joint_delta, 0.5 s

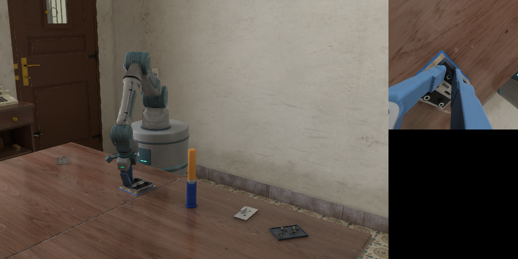R joints -28 52 87 0 61 -91, 501 250 794, -31 -17 -94, -82 -45 35, 17. Torso joints 142. Base. Camera 1737 1486 1505, -78 -56 -27, -59 81 1

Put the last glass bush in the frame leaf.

R501490502500509499505 B500500500
